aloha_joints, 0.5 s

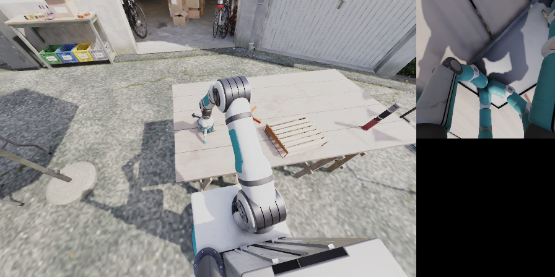R joints -6 50 89 0 39 94, 652 66 764, 2 0 -100, 4 -100 0, 5, tips 0 -9 131, 109 -35 133, 7 8 131, -7 9 131, -106 -35 135. Torso joints 637. Base. Head -11 55. Camera 14 174 1573, 57 -11 -82, -18 -98 0
[-0.110, 0.880, 1.556, 0.005, 0.683, 1.638, 0.03, 0.000, -0.009, 0.131, 0.109, -0.035, 0.133, 0.007, 0.008, 0.131, -0.007, 0.009, 0.131, -0.106, -0.035, 0.135, 0.637, 0.000, 0.000, 0.000, -0.185, 0.954]

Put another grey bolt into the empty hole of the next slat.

[-0.098, 0.846, 1.551, 0.029, 0.731, 1.601, 0.01, 0.000, -0.009, 0.130, 0.100, -0.032, 0.139, 0.005, 0.007, 0.130, -0.005, 0.007, 0.130, -0.102, -0.034, 0.138, 0.637, 0.000, 0.000, 0.000, -0.186, 0.954]
